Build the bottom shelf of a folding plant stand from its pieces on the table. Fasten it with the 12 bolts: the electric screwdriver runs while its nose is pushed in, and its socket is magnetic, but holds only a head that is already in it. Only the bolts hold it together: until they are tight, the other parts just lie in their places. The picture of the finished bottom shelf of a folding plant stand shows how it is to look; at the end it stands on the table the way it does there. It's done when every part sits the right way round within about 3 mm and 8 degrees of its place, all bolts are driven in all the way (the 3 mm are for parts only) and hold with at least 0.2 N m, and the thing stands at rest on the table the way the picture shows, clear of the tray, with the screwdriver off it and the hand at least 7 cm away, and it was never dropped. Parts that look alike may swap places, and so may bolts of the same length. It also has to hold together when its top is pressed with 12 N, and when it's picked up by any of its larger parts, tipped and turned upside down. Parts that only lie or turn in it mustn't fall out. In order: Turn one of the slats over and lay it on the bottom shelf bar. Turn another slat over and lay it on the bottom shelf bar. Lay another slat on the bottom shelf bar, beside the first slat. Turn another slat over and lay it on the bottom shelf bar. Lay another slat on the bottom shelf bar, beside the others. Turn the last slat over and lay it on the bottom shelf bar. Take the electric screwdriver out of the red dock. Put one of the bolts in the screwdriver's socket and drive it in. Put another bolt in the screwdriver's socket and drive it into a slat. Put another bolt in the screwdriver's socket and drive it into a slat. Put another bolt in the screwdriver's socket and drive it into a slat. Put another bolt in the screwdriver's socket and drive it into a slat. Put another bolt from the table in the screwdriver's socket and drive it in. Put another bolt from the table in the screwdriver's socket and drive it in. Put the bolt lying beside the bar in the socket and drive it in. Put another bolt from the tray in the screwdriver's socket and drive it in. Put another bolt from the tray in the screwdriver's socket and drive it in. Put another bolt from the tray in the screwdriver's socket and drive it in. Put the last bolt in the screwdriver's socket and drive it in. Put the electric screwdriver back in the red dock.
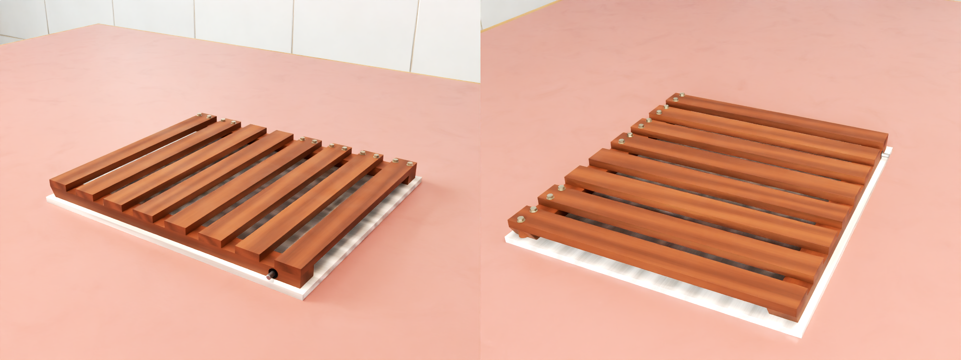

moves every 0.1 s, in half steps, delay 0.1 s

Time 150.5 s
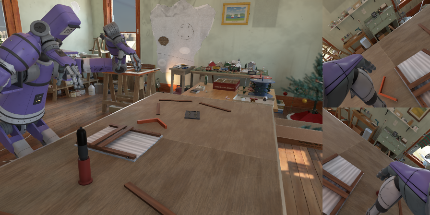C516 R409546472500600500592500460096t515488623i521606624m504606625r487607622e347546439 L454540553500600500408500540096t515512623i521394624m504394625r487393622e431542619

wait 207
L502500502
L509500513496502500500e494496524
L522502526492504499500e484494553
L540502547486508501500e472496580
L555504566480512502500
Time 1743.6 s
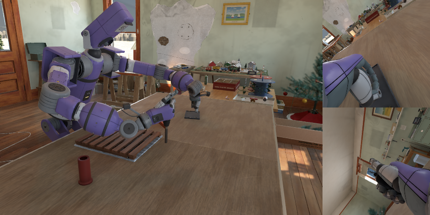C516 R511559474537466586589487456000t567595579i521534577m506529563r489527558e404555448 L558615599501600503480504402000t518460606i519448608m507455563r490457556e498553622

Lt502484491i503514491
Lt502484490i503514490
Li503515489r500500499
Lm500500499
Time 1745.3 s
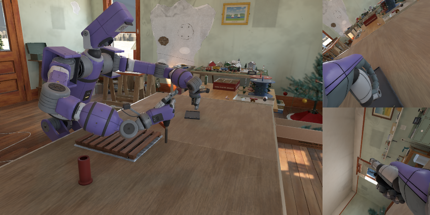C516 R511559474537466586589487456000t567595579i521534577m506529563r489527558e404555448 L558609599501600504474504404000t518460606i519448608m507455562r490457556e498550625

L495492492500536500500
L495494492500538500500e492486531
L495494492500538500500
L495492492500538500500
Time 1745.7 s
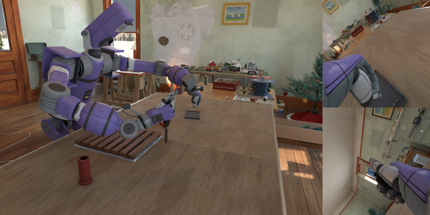C516 R511559474537466586589487456000t567595579i521534577m506529563r489527558e404554448 L557606597502600503452504412000t518460606i519448608m507455562r490457556e497548632

L493494491500536502500
L495492492498536500500
L497492492498538500500
L497492492500538500500
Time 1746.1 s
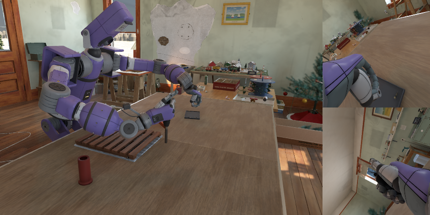C516 R511559474537466586589487456000t567595579i521534577m506529563r489527558e404554448 L556605595502600503429504429000t518460606i519448608m507455562r490457556e494546639

L497492492500538500500
L495492492500536500500
L497492492500536500500
L497492492498536500500e488488527
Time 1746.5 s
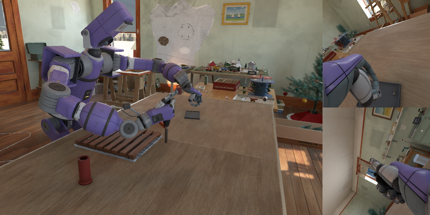C516 R511559474537466586589487456000t567595579i521534577m506529563r489527558e404554448 L555603593503600502412504452000t518460606i519448608m507455562r490457556e492545645

L497492492498538500500
L495492492500538500500
L495492492500536500500
L495494490500538500500
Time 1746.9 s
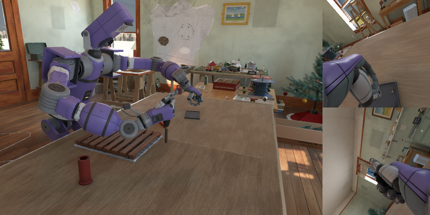C516 R511559474537466586589487456000t567595579i521534577m506529563r489527558e404555448 L554601591504600501402504481000t518460606i519448608m507455562r490457556e489544650

L497494492498538500500
L497492492498538502500
L497492492500538500500
L497492492500536500500
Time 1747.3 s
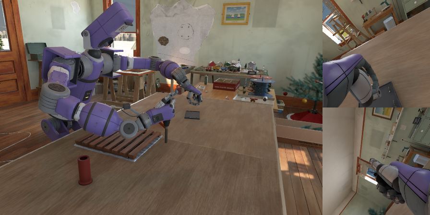C516 R511559474537466586589487456000t567595579i521534577m506529563r489527558e404555448 L553600589503600500401503510000t518460606i519448608m507455562r490457556e486543655

L495492492500536500500
L497492492498536500500e491488511
L497492492498538500500
L495492492500538500500
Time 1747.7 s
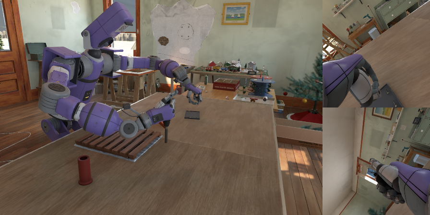C516 R511559474537466586589487456000t567595579i521534577m506529563r489527558e404555448 L552598587504600499407504536000t518460606i519448608m507455562r490457556e484542657

L494492494500538500500
L496490494500538500500
L494490494500536498500
L495492490500536496500
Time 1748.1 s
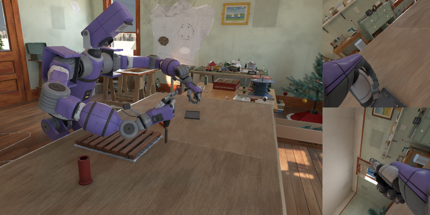C516 R511559474537466586589487456000t567595579i521534577m506529563r489527558e404554448 L551596585503600498421504561000t518460606i519448608m507455562r490457556e483541658

L493492489500536494500
L493494489501536492500
L491494489501536490500
L491492487501534486500
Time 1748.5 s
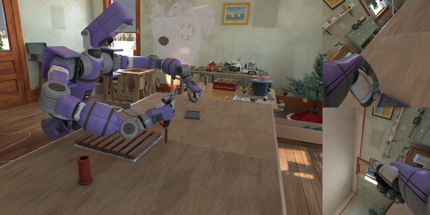C516 R511559474537466586589487456000t567595579i521534577m506529563r489527558e404554448 L550594583507600497440507580000t518460606i519448608m507455562r490457556e483541658

L491492487501534484500
L489494487501534482500
L489496487499532482500
L489496487499532482500
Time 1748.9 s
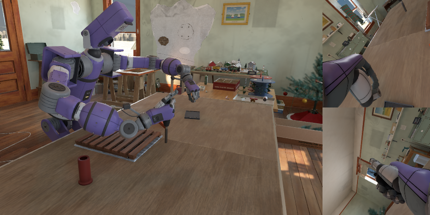C516 R511559474537466586589487456000t567595579i521534577m506529563r489527558e404554448 L549593580516599495461511591000t518460606i519448608m507455562r490457556e483542659

L491494487501532482500
L491494487501532482500
L491496487499532482500e500498500
L491496487500532480500
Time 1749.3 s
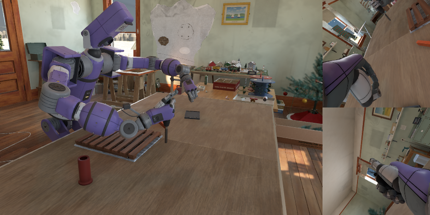C516 R511559474537466586589487456000t567595579i521534577m506529563r489527558e404554448 L547591577529595490488514598000t518460606i519448608m507455562r490457556e482543659

L491496487502532480500
L489496487501534482500
L489494489499532482500
L491494489499532482500
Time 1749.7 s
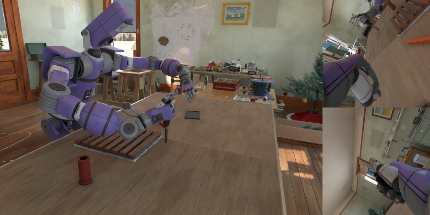C516 R511559474537466586589487456000t567595579i521534577m506529563r489527558e404554448 L545590574539590482514514598000t518460606i519448608m507455562r490457556e482544659

L491496487501532482500
L491496487502532480500
L489496487502532480500t503484489
L491494487499532482500
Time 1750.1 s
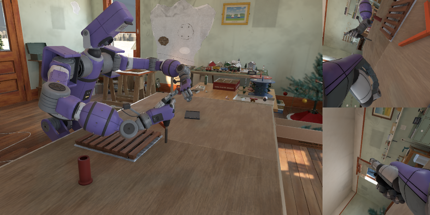C516 R511559474537466586589487456000t567595579i521534577m506529563r489527558e404554448 L543589571546584472539509592000t518460606i519448608m507455562r490457556e483545658

L491496487501534482500
L491496487501532482500
L493496489499532482500e509498491
L493496489500532480500
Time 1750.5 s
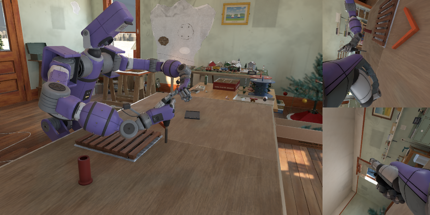C516 R511559474537466586589487456000t567595579i521534577m506529563r489527558e404554448 L541588567549578461561502579000t518460606i519448608m507455562r490457556e484547656

L493494487502532480500
L493494487501532482500
L495496490501532482500
L495496490501532482500
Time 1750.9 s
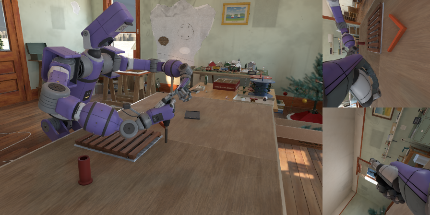C516 R511559474537466586589487456000t567595579i521534577m506529563r489527558e404555448 L540586564549571449578492562000t518460606i519448608m507455562r490457556e486547654

L495496490501528484500
L497498492501520488500
L498498496501512492500
hold
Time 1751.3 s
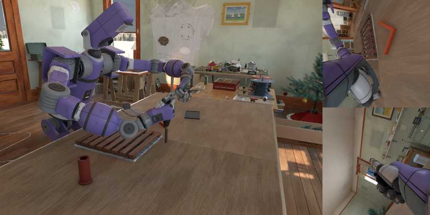C516 R511559474537466586589487456000t567595579i521534577m506529563r489527558e404555448 L539585562545565439587481545000t518460606i519448608m507455562r490457556e488548651

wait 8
L498500500
hold
L500500500
hold
hold
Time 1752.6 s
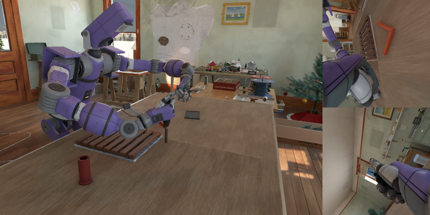C516 R511559474537466586589487456000t567595579i521534577m506529563r489527558e404555448 L539585562545565439588480544000t518460606i519448608m507455562r490457556e488548651

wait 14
Li503514490
hold
hold
hold
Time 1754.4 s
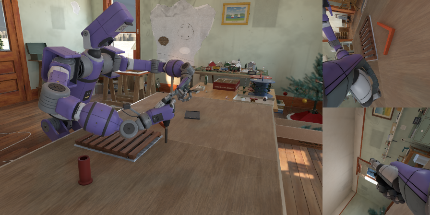C516 R511559474537466586589487456000t567595579i521534577m506529563r489527558e404555448 L539585562545565439588480544000t518460606i519448608m507455562r490457556e488548651

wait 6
R500498502
R505490508500500500500
R513482517504500500500
R529474538510500501500
R544472560514498503500
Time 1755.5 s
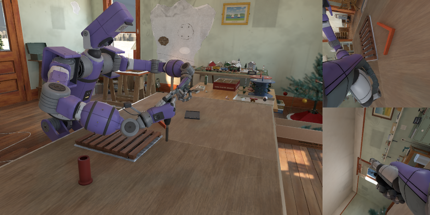C516 R512557476537464586589487456000t567595579i521534577m506529563r489527558e405555448 L539585562545565439588480544000t518460606i519448608m507455562r490457556e488548651

R553468570516498503500
R556466575518500503500
R560464577518500501500e558516533
R562464579518500501500
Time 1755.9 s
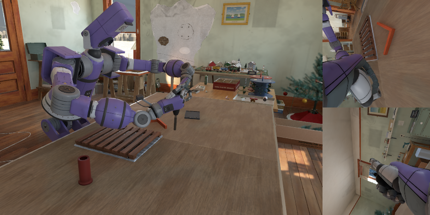C516 R523550490537455581590494456000t567595579i521534577m506529563r489527558e413558452 L539585562545565439588480544000t518460606i519448608m507455562r490457556e488548651

R564462579518500503500
R562466579518500503500e564518551
R562464579520500504500
R562462579520500504500
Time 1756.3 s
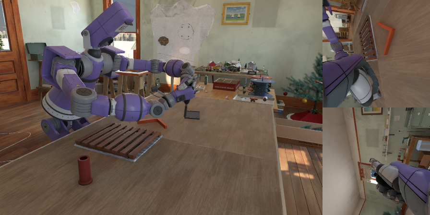C516 R535543504537446576590500457000t567595579i521534577m506529563r489527558e427561462 L539585562545565439588480544000t518460606i519448608m507455562r490457556e488548651

R560464577518500503500
R560464579518500503500e564502575
R558466577518500503500
R556468575518500501500
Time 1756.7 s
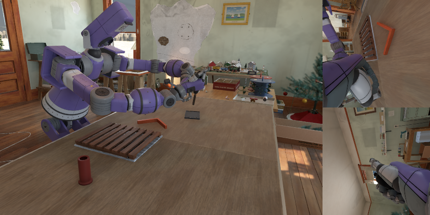C516 R548535521537436568591508458000t567595579i521534577m506529563r489527558e441564477 L539585562545565439588480544000t518460606i519448608m507455562r490457556e488548651

R553478570516500503500
R543488564514500503500
R526510550510500503500e527488560
R511528539e515492537
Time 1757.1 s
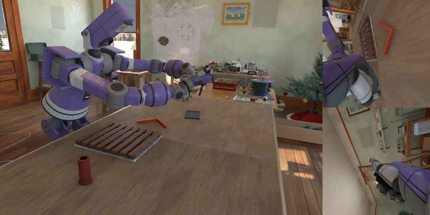C516 R560529538537428559591514461000t567595579i521534577m506529563r489527558e452562495 L539585562545565439588480544000t518460606i519448608m507455562r490457556e488548651

R502534528e508498523
R498530522e505500514
R499516510
R500504504
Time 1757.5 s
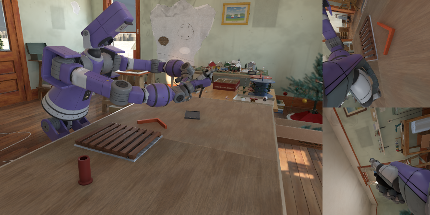C516 R561535545537427557591516461000t567595579i521534577m506529563r489527558e454561501 L539585562545565439588480544000t518460606i519448608m507455562r490457556e488548651

hold
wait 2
R500498500502500500500
hold
hold
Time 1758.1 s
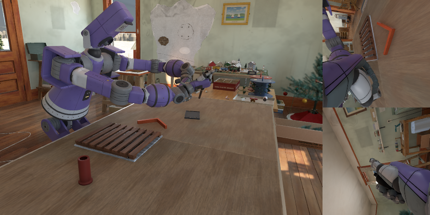C516 R561536545537427557591516461000t567595579i521534577m506529563r489527558e454561502 L539585562545565439588480544000t518460606i519448608m507455562r490457556e488548651

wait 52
Lt502484489
hold
hold
hold
hold
hold
hold
hold
hold
hold
hold
hold
hold
hold
hold
hold
L504500500
L516502499
L532504498
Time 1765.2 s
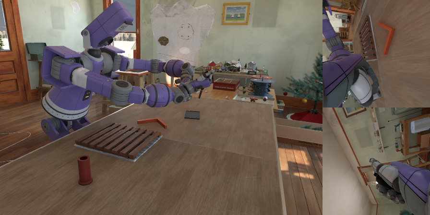C516 R561536545537427557591516461000t567595579i521534577m506529563r489527558e454561502 L539585562545565439588480544000t518460606i519448608m507455562r490457556e488548650

L548508498
L554508498
L552506496
L543498493500500498500
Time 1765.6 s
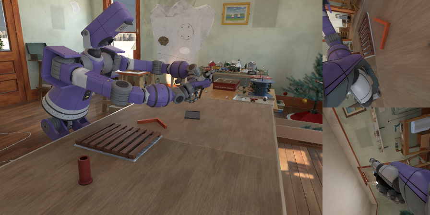C516 R561536545537427557591516461000t567595579i521534577m506529563r489527558e454561502 L549587561545565439588480543000t518460606i519448608m507455562r490457556e492549644

L525488490
L511482491500502500500
L504486494500508504500
L500490496499512508500
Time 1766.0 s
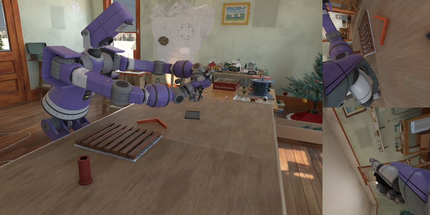C516 R561536545537426557591516461000t567595579i521534577m506529563r489527558e454561502 L554584560544565438589481542000t518460606i519448608m507455562r490457556e495549637

L500494496499510508500
L500494498500508504500
L500496500500502500500
L500498500
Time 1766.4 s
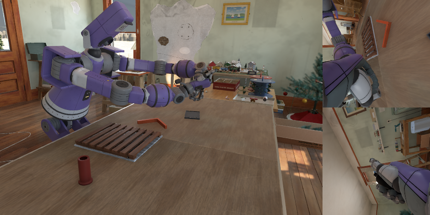C516 R561536545537426557591516461000t567595579i521534577m506529563r489527558e454561502 L554583559536566434592485536000t518460606i519448608m507455562r490457556e497548631

L500498500500496500500
L500498498
hold
L498500500500500498500
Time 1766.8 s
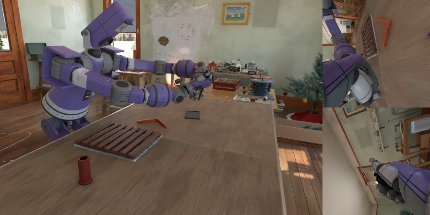C516 R561536545537427557591516461000t567595579i521534577m506529563r489527558e454561502 L554583559538566435591485537000t518460606i519448608m507455562r490457556e497548632

Le500494504
L500500500
hold
hold
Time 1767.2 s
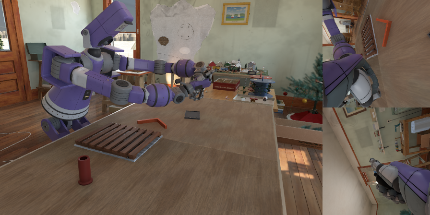C516 R561535545537426557591516461000t567595579i521534577m506529563r489527558e454560502 L554583559538566435591484538000t518460606i519448608m507455562r490457556e497547632

hold
hold
L500498500
hold
L500498498
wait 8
L500498500500498500500
L500498498500496498500
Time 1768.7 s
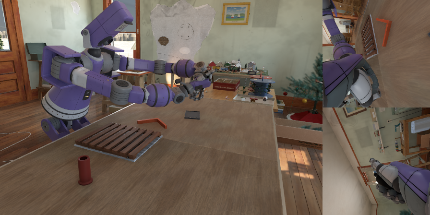C516 R561536545537427557591516461000t567595579i521534577m506529563r489527558e454560502 L554583559538566435591484538000t518460606i519448608m507455562r490457556e497547632

L500498498500496498500
L502498500500498498500
L502496504500498498500
L500496504
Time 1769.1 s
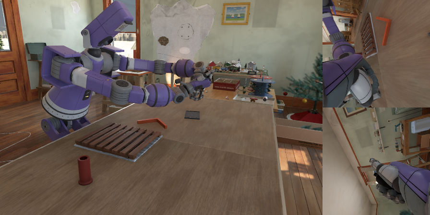C516 R561535545537427557591516461000t567595579i521534577m506529563r489527558e454560502 L555583558540565436590483539000t518460606i519448608m507455562r490457556e496547633

L496496504
L494498500
L494500498500498500500
L496500496
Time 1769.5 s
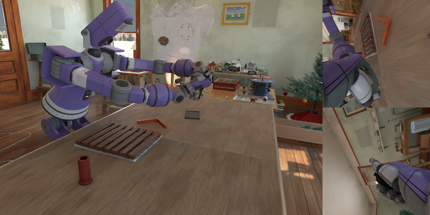C516 R561535545537427557591516461000t567595579i521535577m506529563r489527558e454560502 L554582559541565437590482540000t518460606i519448608m507455562r490457556e496547635

L498502494500498498500
L502502494
L504500496
L504500498
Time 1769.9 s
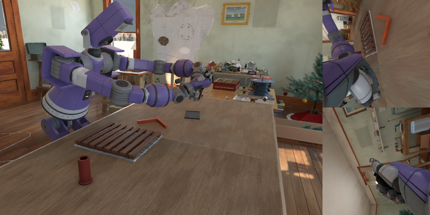C516 R561536545537427557591516461000t567595579i521534577m506529563r489527558e454560502 L554583558543565437589481542000t518460606i519448608m507455562r490457556e495547635

Rr500501498 L504500500
L502498502500498498500
L500498504
L498498504
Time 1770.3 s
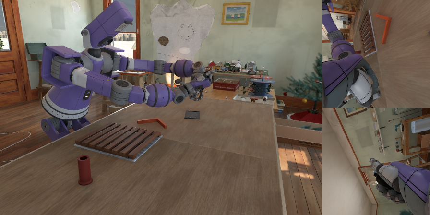C516 R561536545537427557591515461000t567595579i521534577m506529563r489527558e454560502 L555583558544565437589481542000t518460606i519448608m507455562r490457556e496547635

L498498504
L498498502500498500500
L498498500
hold
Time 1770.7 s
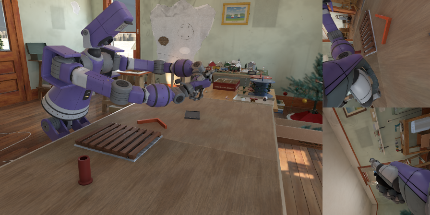C516 R561535545537426557591516461000t567595579i521534577m506529563r489527558e454560502 L554582559544564438588480543000t518460606i519448608m507455562r490457556e495547636

L500500498
hold
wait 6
L500498500502498498500
L498498500502490494500
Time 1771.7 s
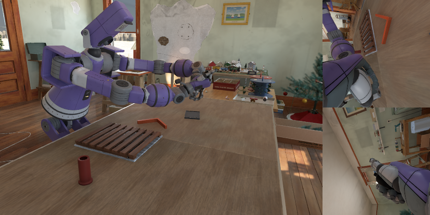C516 R561536545537426557591516461000t567595579i521534577m506529563r489527558e454560502 L554583559545564438588480543000t518460606i519448608m507455562r490457556e495548636

L498500500501484490500
L498500500501480486500
L498500500501478486500e485490537
L498500500501476486500
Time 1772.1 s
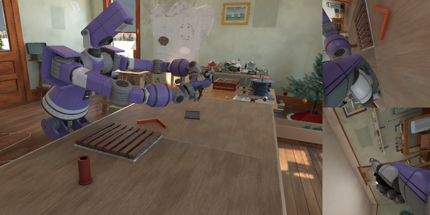C516 R561536545537426557591516461000t567595579i521534577m506529563r489527558e454560502 L555583559557561445580473553000t518460606i519448608m507455562r490457556e493547642

L498498500501476486500
L498498498501482488500
L498500498501488492500
hold
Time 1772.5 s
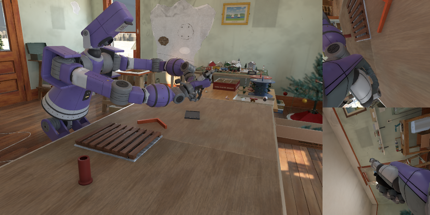C516 R561535545537426557591516461000t567595579i521534577m506529563r489527558e454561502 L555582559569556455569466564000t518460606i519448608m507455562r490457556e490545648

L500498500500498498500
hold
hold
hold
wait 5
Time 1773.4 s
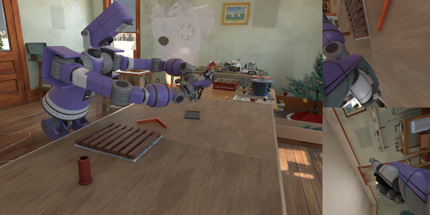C516 R561535545537426557591516461000t567595579i521534577m506529563r489527558e454561502 L555582559572555457567464566000t518460606i519448608m507455562r490457556e490545648

L498500500500492496500
L498500500503484490500
L498500498503478486500
L498500498501476486500
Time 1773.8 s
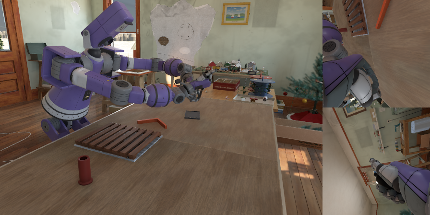C516 R561536545537426557591516461000t567595579i521534577m506529563r489527558e454561502 L555582559577552463559460570000t518460606i519448608m507455562r490457556e489545649

L498500498501478486500
L498500498501478486500
L498500498501480488500
L498500498501486490500
